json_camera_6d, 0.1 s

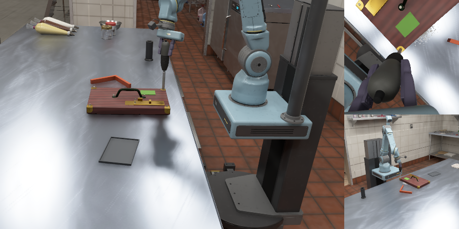R -43 -256 1447, -20 97 11, -91 -23 35, 33. Base. Camera 586, 7 -90 -43
{"arm": {"position": [-0.043, -0.256, 1.447], "rotation": [-0.364, 0.028, -0.931, -0.909, -0.228, 0.349], "gripper": 0.033}, "base": [0.000, 0.000, 0.000]}

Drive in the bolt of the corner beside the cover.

{"arm": {"position": [-0.044, -0.253, 1.449], "rotation": [-0.363, 0.031, -0.931, -0.909, -0.230, 0.346], "gripper": 0.000}, "base": [0.000, 0.000, 0.000]}
